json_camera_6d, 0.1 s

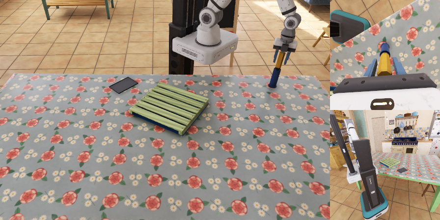R 637 -271 1491, -1 78 63, 92 25 -29, 46. Base. Camera 1672, 0 -77 -64
{"arm": {"position": [0.637, -0.271, 1.491], "rotation": [0.383, -0.578, 0.721, 0.924, 0.249, -0.291], "gripper": 0.046}, "base": [0.000, 0.000, 0.000]}

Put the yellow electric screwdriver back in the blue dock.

{"arm": {"position": [0.637, -0.290, 1.475], "rotation": [0.383, -0.578, 0.721, 0.924, 0.248, -0.292], "gripper": 0.046}, "base": [0.000, 0.000, 0.001]}
